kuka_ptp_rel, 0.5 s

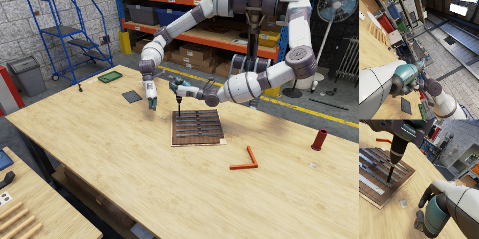R joints 31 58 -27 99 66 -51 -14, 645 -390 60, 1 0 -100, 84 54 0, 0, tips 24 43 133, 27 73 135, 9 54 93. L joints 88 18 -115 89 -111 -35 -85, 565 -288 235, -48 -87 12, -87 48 -1, 0, tips 85 -117 98, 31 -58 98, 7 -52 91. Torso joints 524. Base. Camera 1591 313 844, -70 -39 -60, -47 88 -3

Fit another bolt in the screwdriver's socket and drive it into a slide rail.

R: PTP_REL {A1 0.01, A2 -0.01, A3 0.00, A4 -0.05, A5 0.04, A6 0.00, A7 -0.05}
R: GRIP(0.0)
L: PTP_REL {A1 1.97, A2 -1.05, A3 -2.79, A4 -1.32, A5 -3.19, A6 -2.36, A7 5.06}
